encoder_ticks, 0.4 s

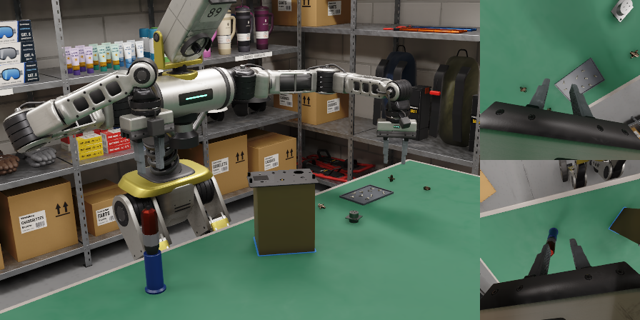R joints 90 72 -63 122 -75 113 -126, 332 -300 1032, 0 0 -100, 0 100 0, 38. L joints 80 71 -79 79 -92 91 -46, 451 474 892, 0 -2 -100, -81 -59 1, 40. Torso joints 362. Base. Camera 1397 -947 1420, -73 62 -30, 66 75 -4
3071,2867,1334,3439,1199,3332,609,38,2955,2857,1150,2949,996,3080,1523,40,362,0,0,2048

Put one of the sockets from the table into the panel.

3068,2869,1332,3442,1195,3327,607,38,2924,2826,1152,2713,983,3034,1742,40,364,0,0,2048
